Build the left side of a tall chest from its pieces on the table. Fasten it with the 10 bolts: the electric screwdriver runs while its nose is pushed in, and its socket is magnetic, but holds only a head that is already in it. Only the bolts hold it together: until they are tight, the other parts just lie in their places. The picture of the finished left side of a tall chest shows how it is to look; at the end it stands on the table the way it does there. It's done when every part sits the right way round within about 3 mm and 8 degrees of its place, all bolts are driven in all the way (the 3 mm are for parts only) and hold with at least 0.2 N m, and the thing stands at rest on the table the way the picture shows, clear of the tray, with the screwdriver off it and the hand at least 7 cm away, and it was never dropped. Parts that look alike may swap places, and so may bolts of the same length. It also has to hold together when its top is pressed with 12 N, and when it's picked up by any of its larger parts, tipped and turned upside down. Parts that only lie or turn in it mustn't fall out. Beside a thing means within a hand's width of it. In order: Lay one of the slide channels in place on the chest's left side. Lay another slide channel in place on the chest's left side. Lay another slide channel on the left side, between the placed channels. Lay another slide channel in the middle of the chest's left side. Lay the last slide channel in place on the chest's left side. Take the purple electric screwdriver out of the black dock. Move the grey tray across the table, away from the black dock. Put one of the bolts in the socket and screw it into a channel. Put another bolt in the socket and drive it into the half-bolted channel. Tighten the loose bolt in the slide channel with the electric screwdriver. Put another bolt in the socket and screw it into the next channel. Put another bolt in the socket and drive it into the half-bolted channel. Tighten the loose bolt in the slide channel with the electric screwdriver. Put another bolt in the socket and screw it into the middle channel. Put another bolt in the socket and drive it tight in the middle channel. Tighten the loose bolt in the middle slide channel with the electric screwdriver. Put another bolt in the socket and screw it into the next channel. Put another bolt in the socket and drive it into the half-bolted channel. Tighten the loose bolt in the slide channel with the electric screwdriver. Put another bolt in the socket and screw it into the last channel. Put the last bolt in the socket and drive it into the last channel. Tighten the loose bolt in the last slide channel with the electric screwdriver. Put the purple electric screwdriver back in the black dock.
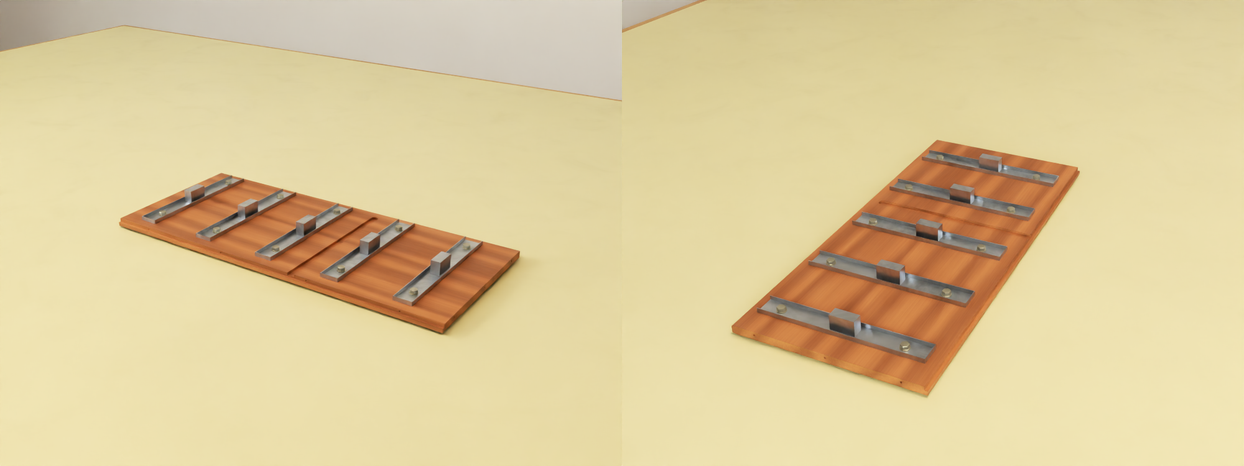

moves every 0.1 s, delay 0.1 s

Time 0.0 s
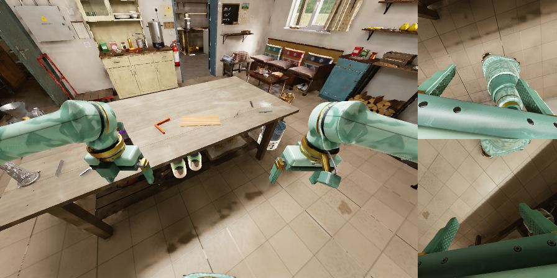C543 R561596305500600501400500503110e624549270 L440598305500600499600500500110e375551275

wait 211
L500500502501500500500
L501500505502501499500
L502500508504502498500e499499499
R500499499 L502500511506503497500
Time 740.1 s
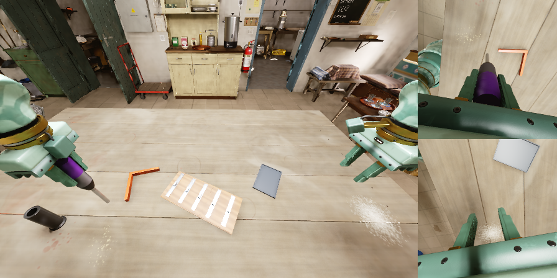C543 R596582303499600499500501600039e635540244 L414579296502600501490500599034e363536249

L450494495499484501500
R503499499500501499504 L452494494499484501500
L452495493500484501500
L451495492500484501500
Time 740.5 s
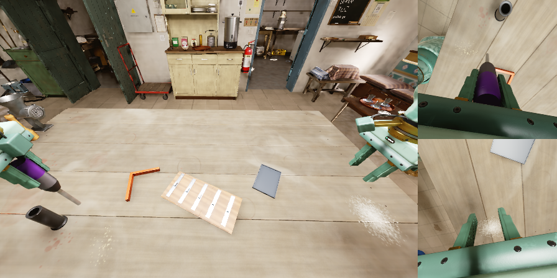C543 R599581303501600500502500600039e636540241 L393578294501600500467500594034e360541234

R500499500 L450495492500484500500
L450494492500484500500
R500499500500500500497 L451493493500484501500
L457493494500486501500
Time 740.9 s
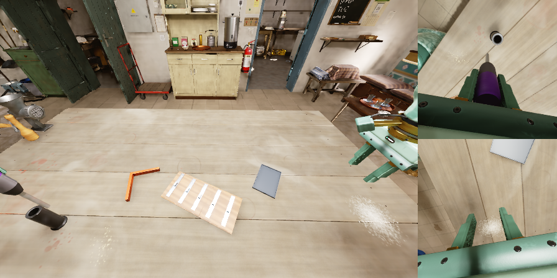C543 R599581303501600500502500600042e636540242 L372576291502600501446500584034e360544224

L469495496500490501500
L481496498499494501500
L491498500
hold
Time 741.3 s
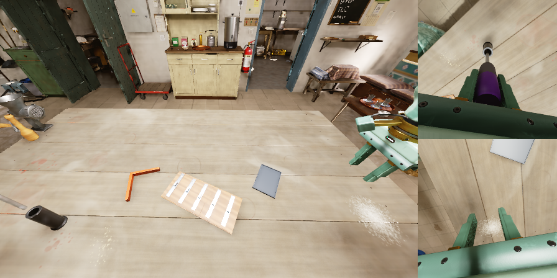C543 R599581303501600500503500600040e636540242 L361574290501600500435500576034e360543221

L500499500
R500500499
hold
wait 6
L501503500
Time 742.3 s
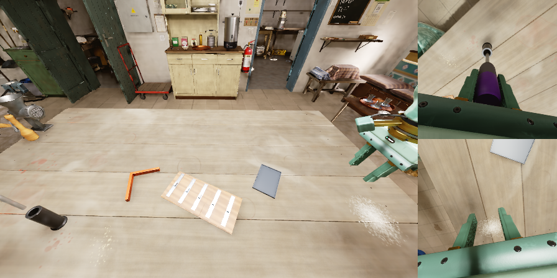C543 R599581303501600500502500600040e636540242 L360574290501600500435500576034e360543221

L502508500
L501517501
L500525501
L500532501
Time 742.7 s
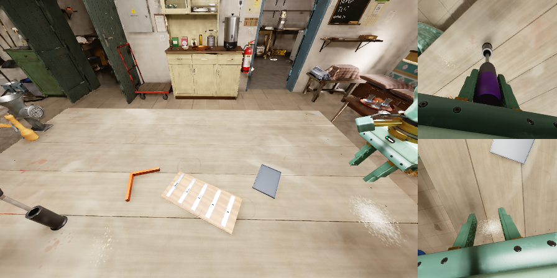C543 R599581303501600500502500600040e636540242 L361580290501600500435500576034e360544221

L499536500
L500538499
L500537499
L500530499e501507496
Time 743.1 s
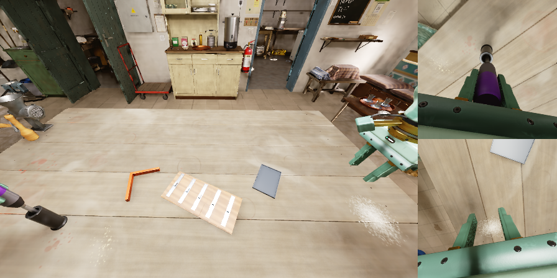C543 R599581303501600500502500600040e636540242 L361596291501600500435500576033e361546218

L500523499
L501515499
L501508499
L501504499
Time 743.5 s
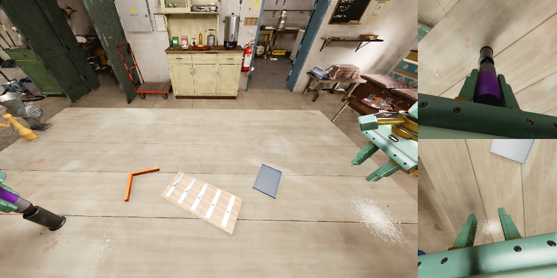C544 R599579303501600500503500600040e636540241 L361604290501600500435500576033e361546217

hold
L500499500
L500498499501500500500
hold
